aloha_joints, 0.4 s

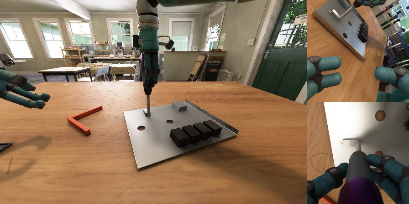R joints 105 27 -66 66 -94 93 40, 561 21 147, -2 4 -100, -94 -35 0, 19, tips 0 -18 145, 12 19 146, -12 16 146. L joints 69 94 -79 96 -1 60 -156, 443 273 142, 8 -94 -34, -59 -32 74, 40, tips 0 29 129, 12 -28 131, -12 -28 131. Torso joints 427. Base. Head 0 24. Camera 194 0 235, 91 0 -41, 0 -100 0
[1.202, 1.641, -1.376, 1.672, -0.015, 1.044, -2.728, 0.32, 0.000, 0.029, 0.129, 0.012, -0.028, 0.131, -0.012, -0.028, 0.131, 1.833, 0.465, -1.150, 1.146, -1.643, 1.631, 0.698, 0.15, 0.000, -0.018, 0.145, 0.012, 0.019, 0.146, -0.012, 0.016, 0.146, 0.427, 0.000, 0.000, 0.000, 0.000, 0.420]

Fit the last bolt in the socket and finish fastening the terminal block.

[1.204, 1.639, -1.376, 1.669, -0.017, 1.046, -2.724, 0.32, 0.000, 0.029, 0.129, 0.012, -0.028, 0.131, -0.012, -0.028, 0.131, 1.824, 0.457, -1.158, 1.137, -1.648, 1.622, 0.693, 0.03, 0.000, 0.012, 0.128, 0.012, -0.008, 0.134, -0.012, -0.008, 0.135, 0.426, 0.000, 0.000, 0.000, 0.000, 0.422]
